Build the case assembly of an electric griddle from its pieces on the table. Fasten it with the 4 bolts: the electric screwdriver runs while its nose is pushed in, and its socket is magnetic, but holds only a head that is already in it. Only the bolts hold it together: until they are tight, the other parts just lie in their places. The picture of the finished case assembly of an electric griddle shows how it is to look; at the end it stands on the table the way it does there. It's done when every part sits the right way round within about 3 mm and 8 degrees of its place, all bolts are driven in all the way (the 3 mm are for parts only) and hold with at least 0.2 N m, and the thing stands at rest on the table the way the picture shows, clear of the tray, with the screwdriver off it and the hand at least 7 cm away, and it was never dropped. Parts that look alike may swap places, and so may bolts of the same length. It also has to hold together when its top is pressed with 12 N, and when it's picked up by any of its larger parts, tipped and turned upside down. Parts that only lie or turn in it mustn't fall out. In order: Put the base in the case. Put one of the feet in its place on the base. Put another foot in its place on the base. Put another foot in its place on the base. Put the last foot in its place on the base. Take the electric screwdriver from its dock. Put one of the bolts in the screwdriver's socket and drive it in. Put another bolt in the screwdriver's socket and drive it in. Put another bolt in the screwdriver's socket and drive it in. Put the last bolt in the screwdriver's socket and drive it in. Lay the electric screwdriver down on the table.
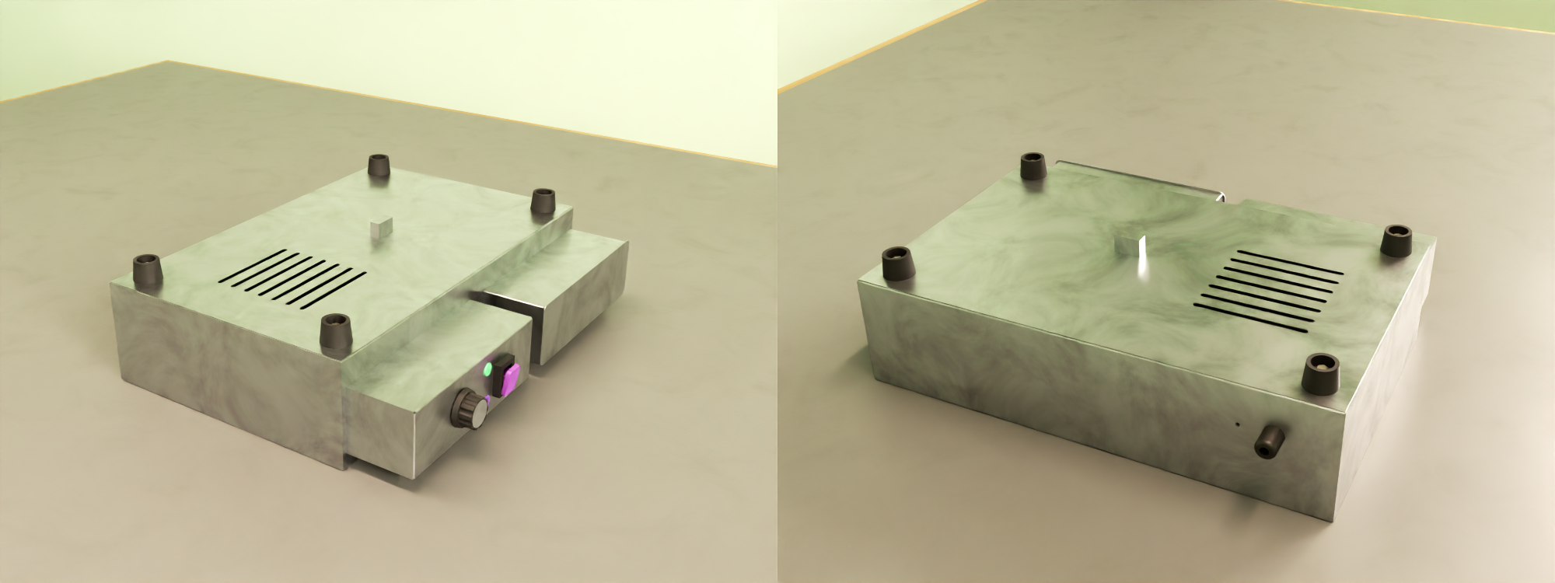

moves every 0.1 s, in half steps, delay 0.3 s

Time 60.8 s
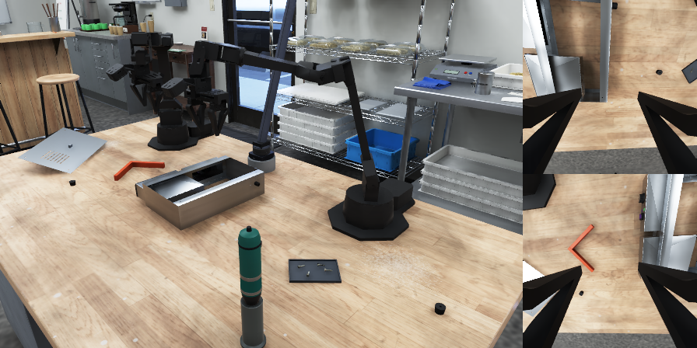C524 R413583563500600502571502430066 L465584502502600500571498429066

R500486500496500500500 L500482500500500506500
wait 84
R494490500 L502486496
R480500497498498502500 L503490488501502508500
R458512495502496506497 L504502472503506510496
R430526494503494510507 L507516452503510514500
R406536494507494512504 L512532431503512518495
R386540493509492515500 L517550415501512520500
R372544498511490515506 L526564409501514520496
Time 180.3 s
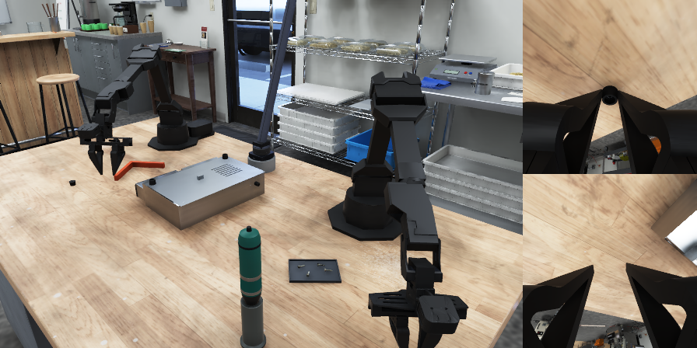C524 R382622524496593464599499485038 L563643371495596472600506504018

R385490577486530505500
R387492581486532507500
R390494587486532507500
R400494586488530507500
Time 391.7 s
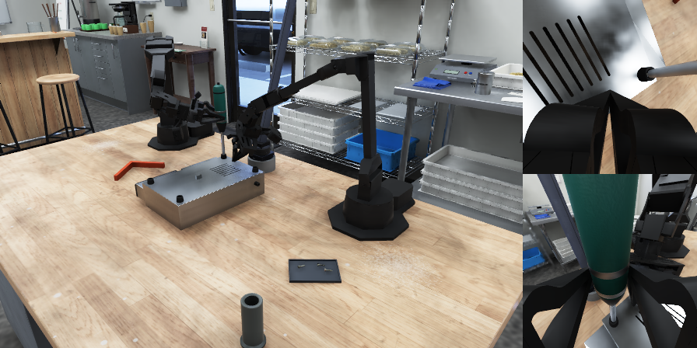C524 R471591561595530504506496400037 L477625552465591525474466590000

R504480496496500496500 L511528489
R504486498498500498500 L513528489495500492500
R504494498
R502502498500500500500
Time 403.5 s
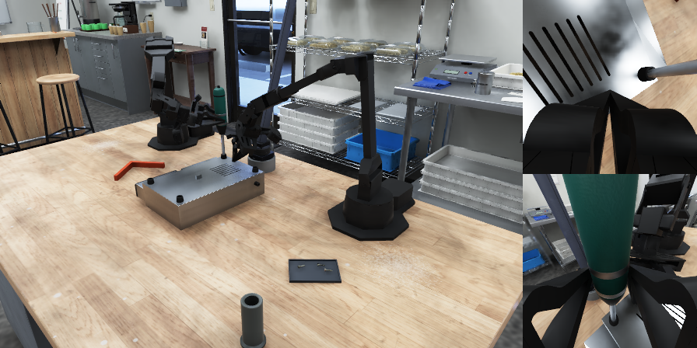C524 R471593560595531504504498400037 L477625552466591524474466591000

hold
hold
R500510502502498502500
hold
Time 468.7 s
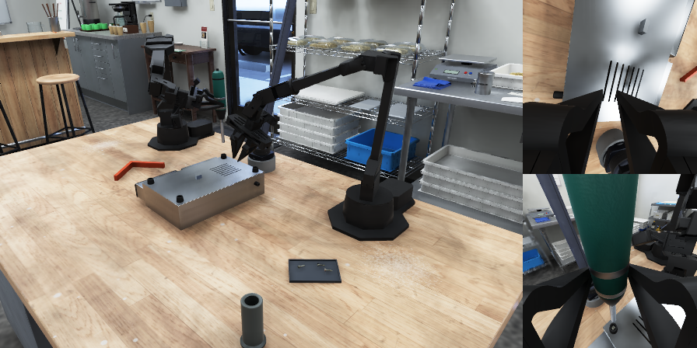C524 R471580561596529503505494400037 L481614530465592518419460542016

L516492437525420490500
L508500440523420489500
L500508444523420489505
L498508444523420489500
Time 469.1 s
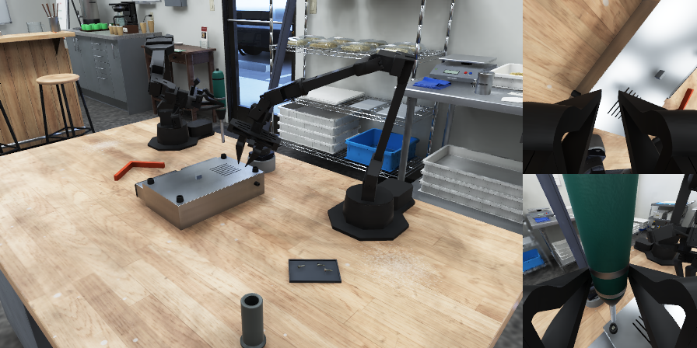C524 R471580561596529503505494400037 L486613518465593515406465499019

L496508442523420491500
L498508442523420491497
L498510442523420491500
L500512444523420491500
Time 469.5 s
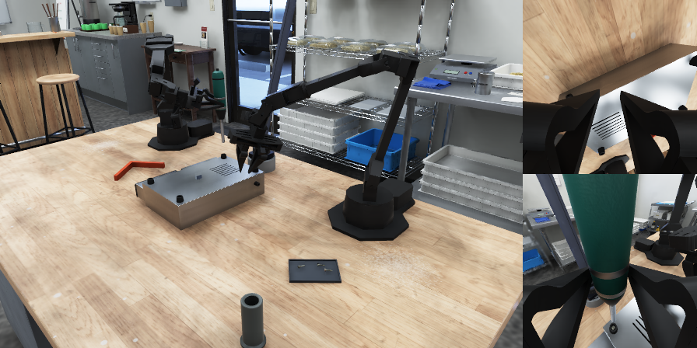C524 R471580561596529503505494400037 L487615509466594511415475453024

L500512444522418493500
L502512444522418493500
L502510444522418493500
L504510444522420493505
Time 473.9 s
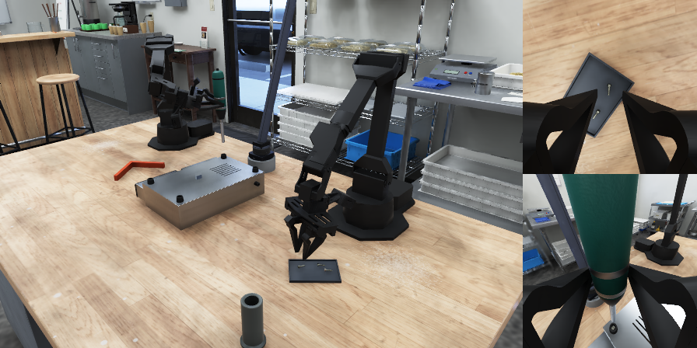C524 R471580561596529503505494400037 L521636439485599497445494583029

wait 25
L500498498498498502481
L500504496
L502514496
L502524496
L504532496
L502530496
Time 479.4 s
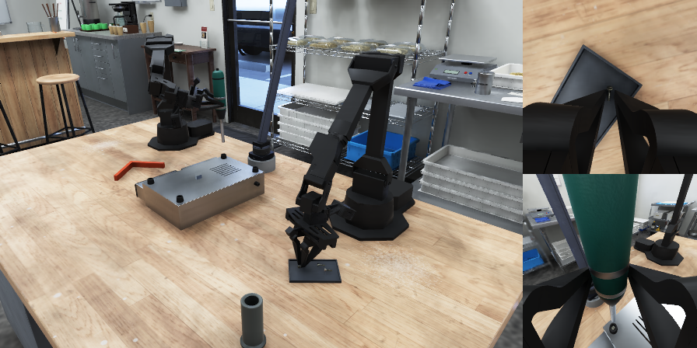C524 R471580561596529503505494400037 L522644440485599496445494583010

hold
L492496495500500502500
hold
hold
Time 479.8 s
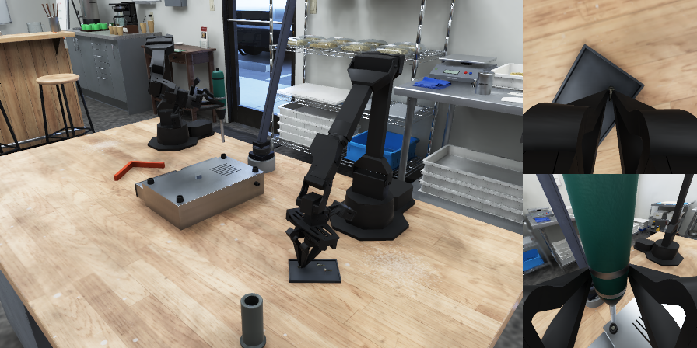C524 R471580561596529503505494400037 L522644439485599496444495583003

hold
hold
hold
hold
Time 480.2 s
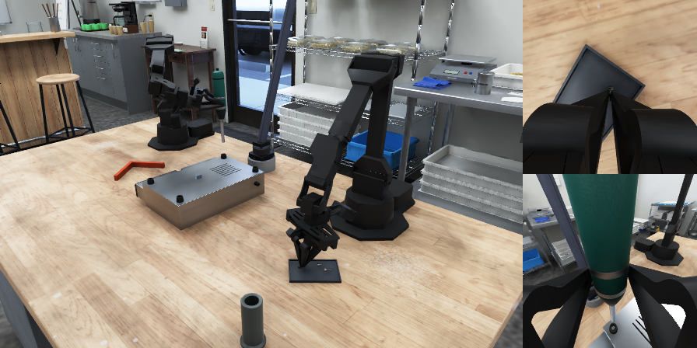C524 R471580561596529503505494400037 L522644439485599496444494583001

hold
hold
L494496496498500502514
L494496496498500502508
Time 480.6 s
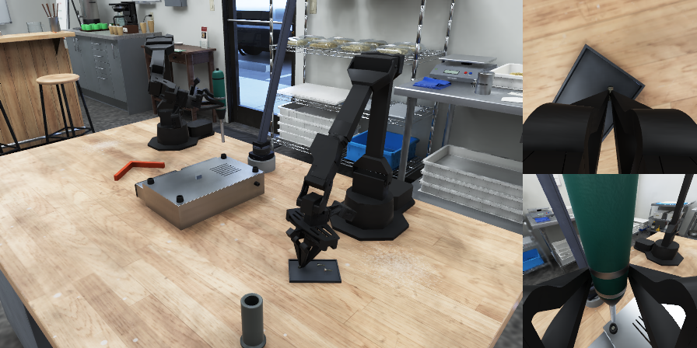C524 R471580561596529503505494400037 L522644439485599496444494583002

hold
hold
hold
hold
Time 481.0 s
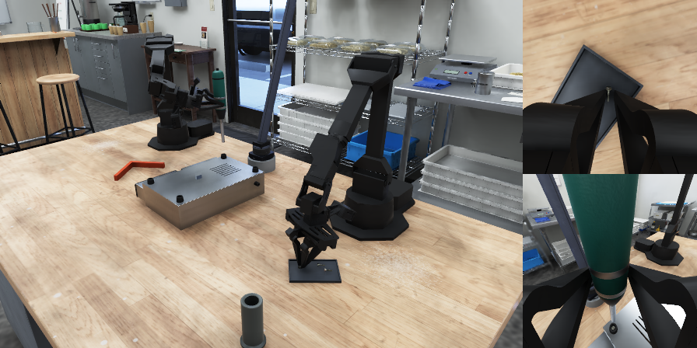C524 R471580561596529503505494400037 L522644439484599497444494583009

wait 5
L497496492498500502504
L495486490
L493476488496500504511
L493464488494500504500
L491454485494500506507
L491450485
L493452488494500506503
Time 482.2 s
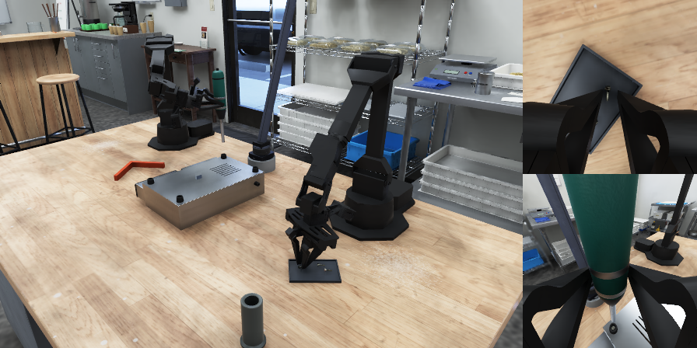C524 R471580561596529503505494400037 L522644440485599497444494583020

L493458488
L493462488
hold
hold
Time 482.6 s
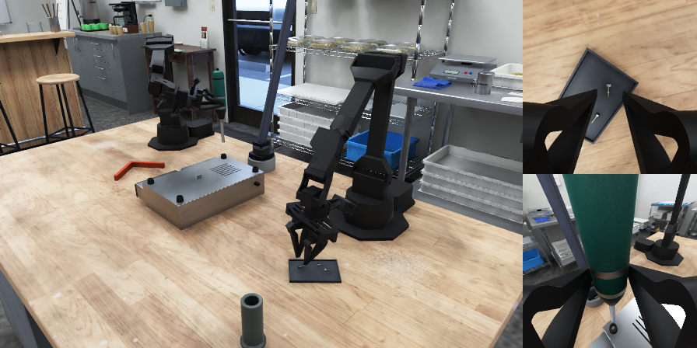C524 R471580561596529503505494400037 L522640439484599497445494583030

hold
hold
hold
hold
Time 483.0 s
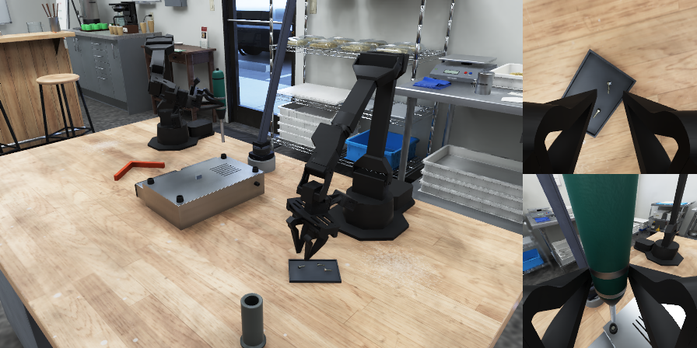C524 R471580561596529503505494400037 L522637440484599497445494583030

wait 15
L493488488496498504480
L495496488
L495510490
L499526492496498504500
L502538498
L502536502
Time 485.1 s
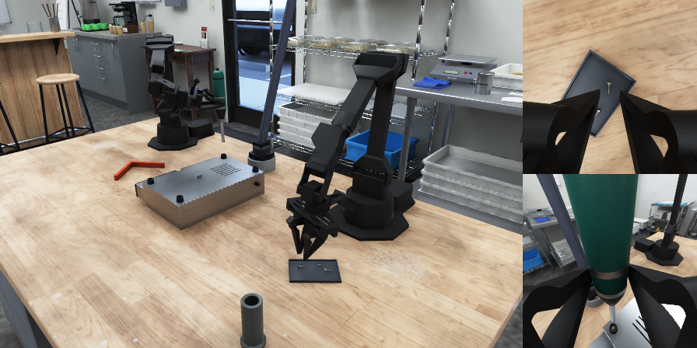C524 R471580561596529503505494400037 L522637439484599496445494583019

L502526502
L500514500
hold
hold
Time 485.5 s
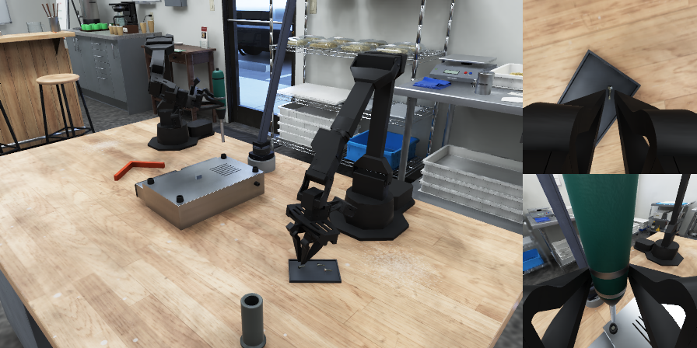C524 R471580561596529503505494400037 L522642439483598495445495583010

hold
hold
hold
hold
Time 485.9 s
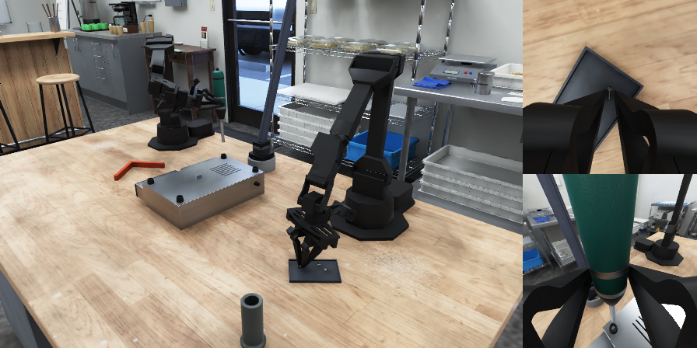C524 R471580561596529503505494400037 L522644439483598495444495583010

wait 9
L498500496
L498500494
L497498492
hold
hold
L497496492498500502490
hold
L495496492
hold
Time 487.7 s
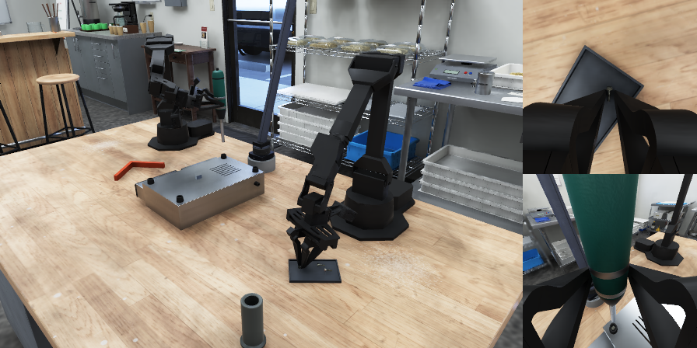C524 R471580561596529503505494400037 L522644439483598495445495583010

hold
hold
hold
hold
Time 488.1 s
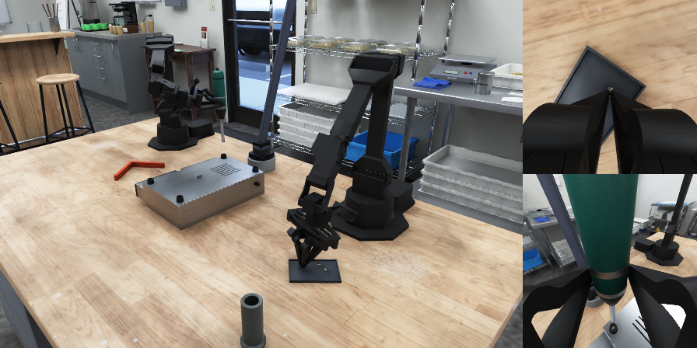C524 R471580561596529503505494400037 L522644439483598495444495583002

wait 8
R500462498492502495500 L492492494
R499464486494506498500 L493480492496500504500
R494462466494514500500 L489466491
R488452441494524504500 L482454493496502506500
R479442417496532506500 L472444496497508510500
R468432398495542508500 L455442511501516512500
R459420387494548506500 L436446526507524516500
R453408385492552503500 L411456546515532521500
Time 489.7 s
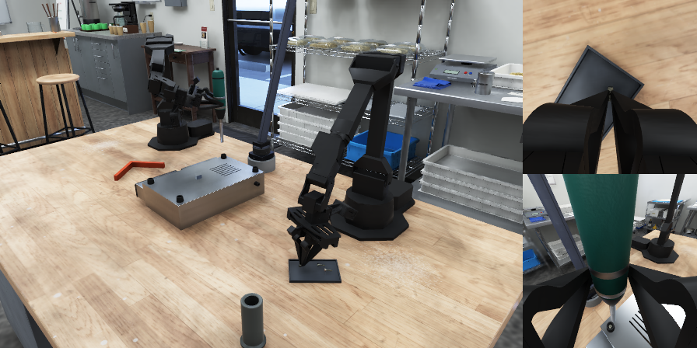C524 R471579558595531498500495400037 L522642439483598495444494583002

R447398386490554499500 L394464561520540527500
R445390392488552497500 L385470571524544532500
R442382398486552493500 L385468577526544534500
R438376404485552491500 L387460579526544538500
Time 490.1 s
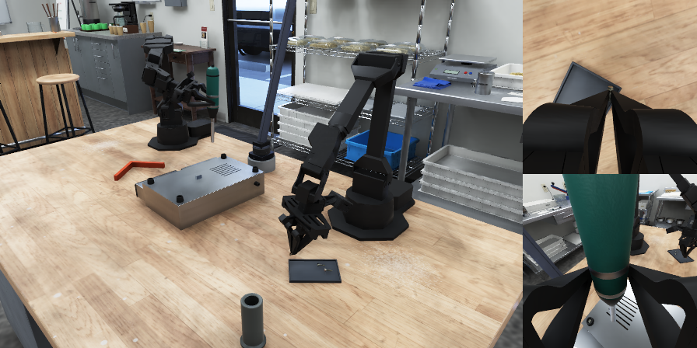C524 R466573542590538477477496403037 L515636443477597502454487588002

R435370412483550487500 L389454581524542540500
R437374426481544487500 L388450585523542544500
R444382442481538485500 L388448589521540545500
R454396463483530487500 L388442587521540547500
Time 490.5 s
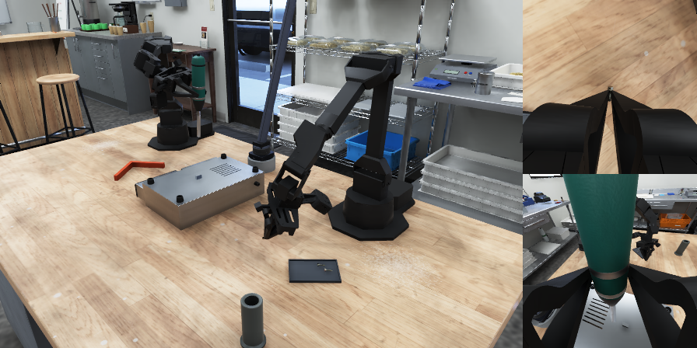C524 R458562526580537453451495413037 L499633455465591523481469593002

R469412478485522489500 L390436585521538549500
R483430491486512493500 L394430585521536551500
L400426588521534553500
L404420590519532555500
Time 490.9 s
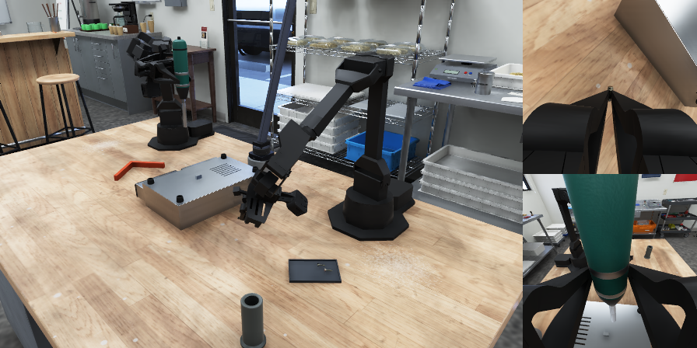C524 R449550515570530435433495426037 L483627469454578543511457590002

L408414590518530557500
L412410589520528561500
L414408587520524563500
L418402585520522565500
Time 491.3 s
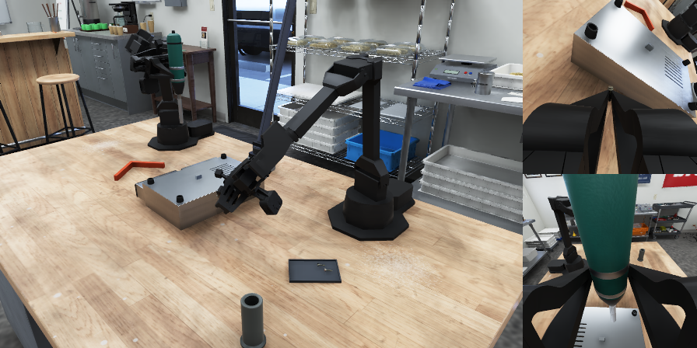C524 R447547513567528432430495429037 L469618483446559561541455580002

L422398585520518567500
L429394584520516571500
L435394580522512570500
L444396569520508565500
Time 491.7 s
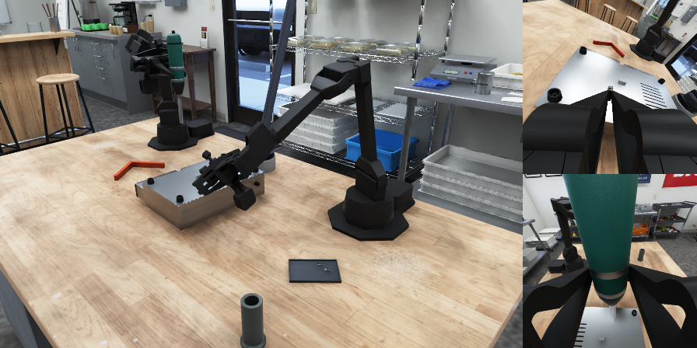C524 R447547513567528432430495429037 L456607496442534573565465568002

L454398555519504555500
L472400538513502545500
L485408523508500533500
L493428512
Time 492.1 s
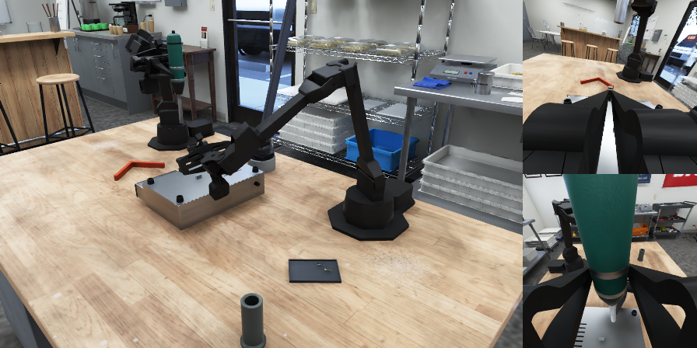C524 R447547513567528432430495429037 L446594509441506580579485560002

L498442506
hold
hold
hold
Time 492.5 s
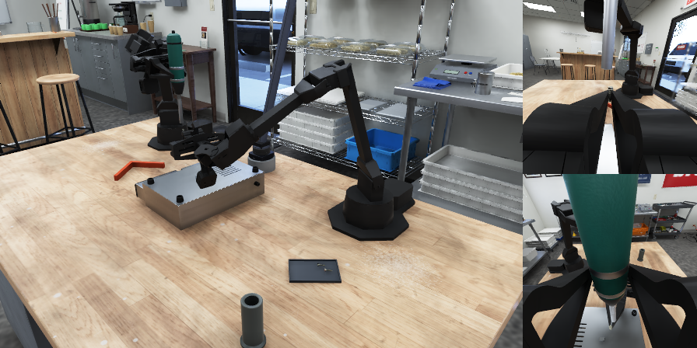C524 R447547513567528432430495429037 L443585514441492581581494558002

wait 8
R496454506
hold
hold
hold
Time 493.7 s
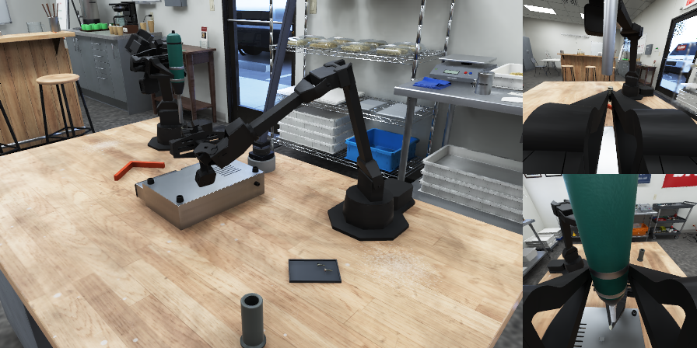C524 R447547513567528432430495429037 L443584514441491580581495559002

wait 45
L502458498
L502454494
L505448486
L505444480
L506442476
L503444480
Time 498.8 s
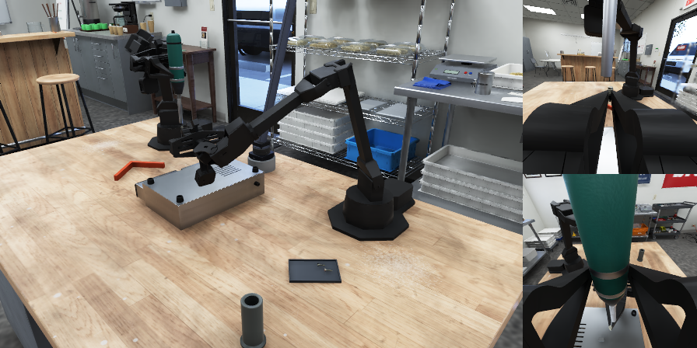C524 R447547513567528431430494429037 L443583514441491580581495559002

hold
L504454494
hold
hold
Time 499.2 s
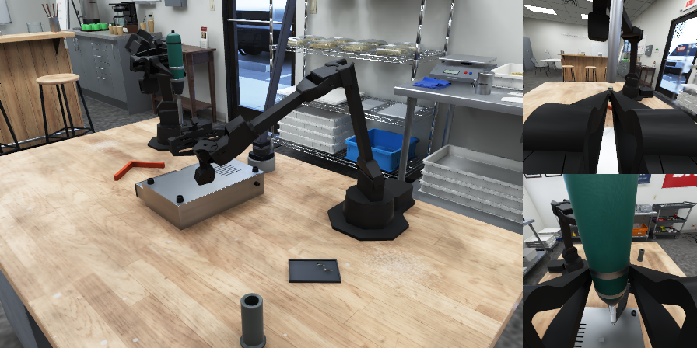C524 R447547513567528431430494429037 L443581511441491580581495559002

L504458496
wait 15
L504458498
L506456500
L506454500
L508454503
hold
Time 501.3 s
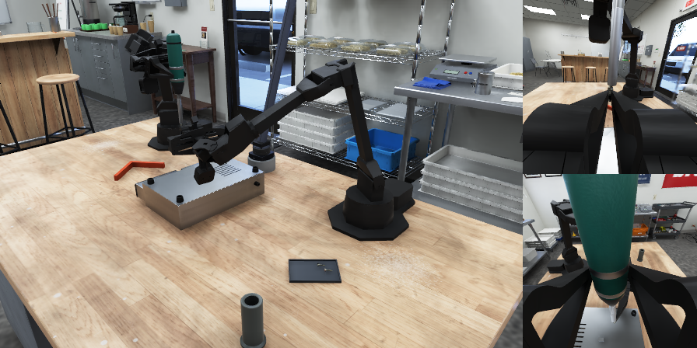C524 R447547513567528431430494429037 L443580511441491581581495558002

hold
hold
hold
hold
hold
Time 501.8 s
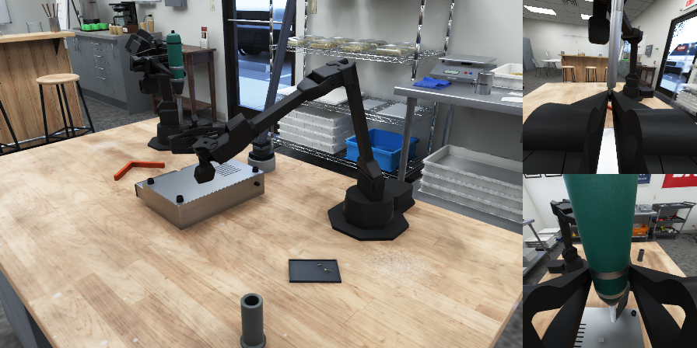C524 R447547513567528431430494429037 L443580511441491580581495559002

hold
hold
hold
hold
hold
hold
hold
hold
hold
hold
hold
hold
hold
hold
hold
hold
L506462500
L506464498
L506466498
hold
L506468498
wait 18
R497458508 L506466498
R498464506 L506458500501500510500
R500470506494500498500 L508450503501500512500
R500476504 L510442503503500514500
R502484504496500500500 L512434505503502516500
R504490502498500500500 L514428507503502518500
R504496502 L514420507505502520500
R504502500500498502500 L515412509505502522500
R504504502 L513410509
R504496504498498500500 L512418507503502520500
R502484506496500500500 L510430505503500516500
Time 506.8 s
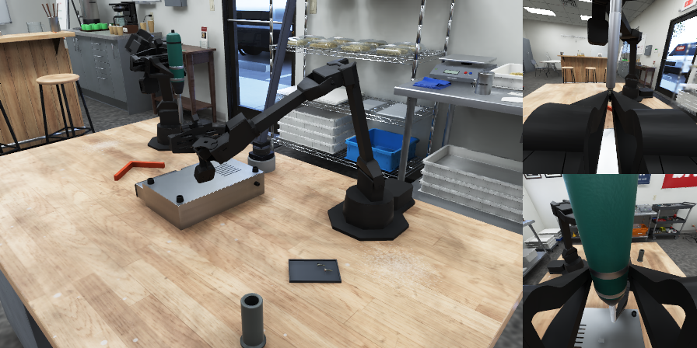C524 R447547513567528431430495429037 L443579511442491581581496558002

R499474508494500500500 L508440503501500514500
R497464510492502497500 L506446500499498512500
R497462510 L506448500
hold
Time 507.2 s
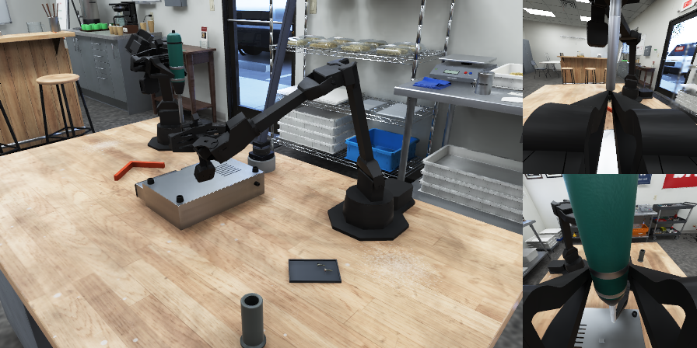C524 R448547513567528432430495429037 L444579511442490581581496558002

hold
hold
hold
hold
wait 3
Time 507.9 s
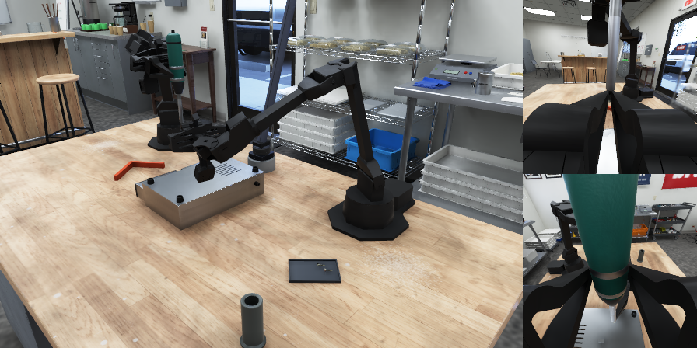C524 R447547513567528431430495429037 L443579511441491581581497559002

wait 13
R499462512 L508450503501500512520
R499460512492500497500 L506456500501500510500
R499456514490500497500 L504464500
R503452516490500495500 L502470496501500508500
R503448516 L500476496
L500478496500500506500
R503446516488500495500
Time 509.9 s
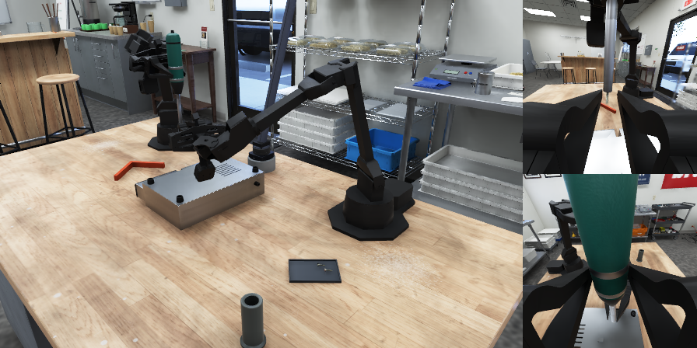C524 R447547513567528431430494429037 L444578511442491581581497558022

hold
hold
R503448516
hold
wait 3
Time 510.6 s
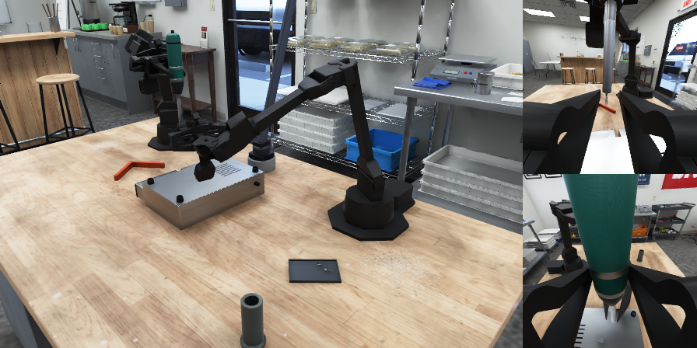C524 R447547513567528431430494429037 L444578511442490581581497558022

hold
hold
hold
hold
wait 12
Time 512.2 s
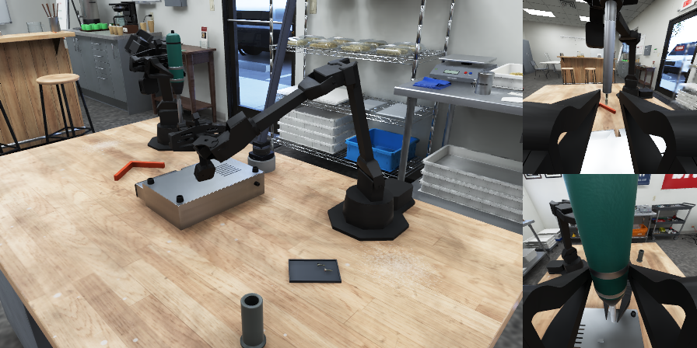C524 R447547513567528431430494429037 L444578511442490581581497558022

hold
hold
hold
hold
hold
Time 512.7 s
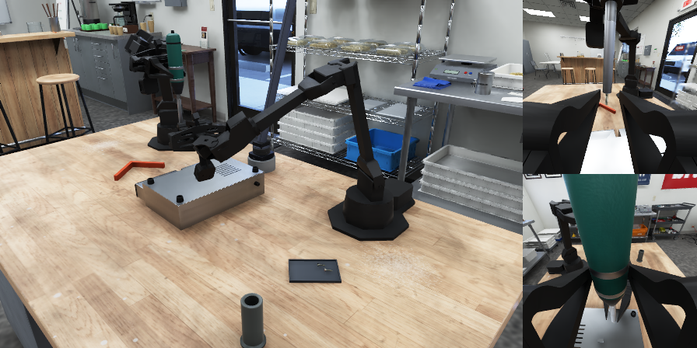C524 R447547513567528431430494429037 L444578511442490581581497558022

hold
hold
hold
hold
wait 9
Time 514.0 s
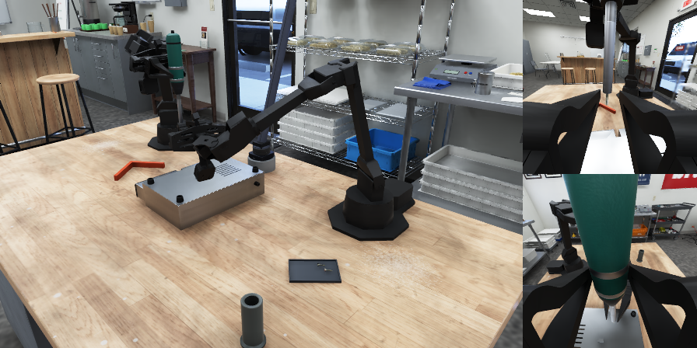C524 R447547513567528431430494429037 L444578511442490581581497558022

hold
hold
hold
hold
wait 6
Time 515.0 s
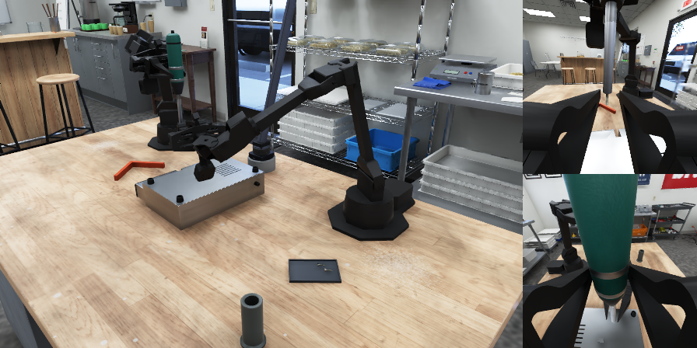C524 R447547513567528431430494429037 L444578511442490581581497558022

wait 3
L500478494502498506505
L506476492
L513474489499500508515
L519474481
R503450512 L526472472499500508519
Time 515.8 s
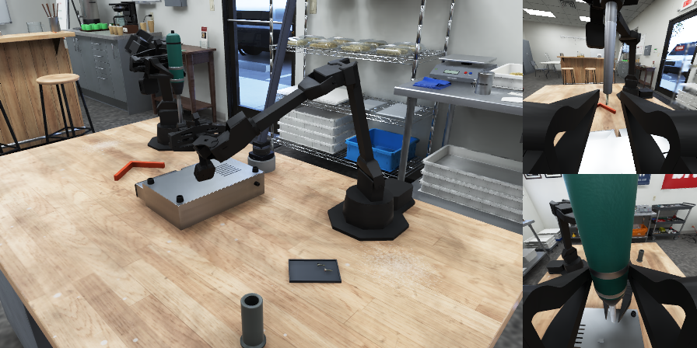C524 R447547513567528431430494429037 L444578511442490581581497558027

R504458500 L530472462
R505470484490502495500 L533480454497498508516
R507488460 L528498446498494504500
R508506438490504495500 L518516437496490502503
